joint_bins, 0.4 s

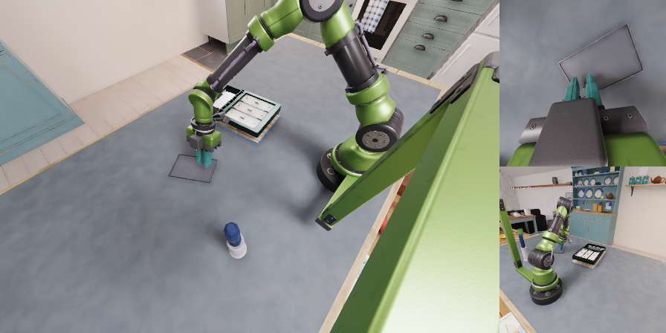R joints -9 41 30 98 -15 46 -82, 370 294 37, -7 30 -95, 97 23 0, 16. Camera 27 448 533, 36 -41 -84, -75 -67 0

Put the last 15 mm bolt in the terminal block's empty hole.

130 133 127 130 128 122 126 42
